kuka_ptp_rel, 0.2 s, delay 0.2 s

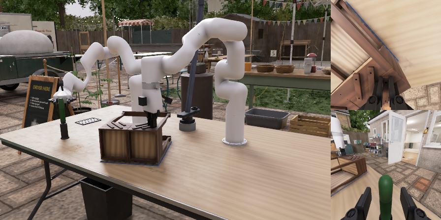R joints 79 -32 -128 124 60 73 -138, 492 -515 200, 64 76 -12, 77 -64 0, 58. L joints 19 2 6 122 0 56 9, 482 131 183, 0 0 -100, 28 96 0, 11. Camera 1466 958 544, -77 -59 -23, -60 80 -3

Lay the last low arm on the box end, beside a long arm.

R: PTP_REL {A1 0.15, A2 -0.04, A3 0.21, A4 0.14, A5 0.23, A6 -0.35, A7 -0.08}
L: GRIP(0.0)
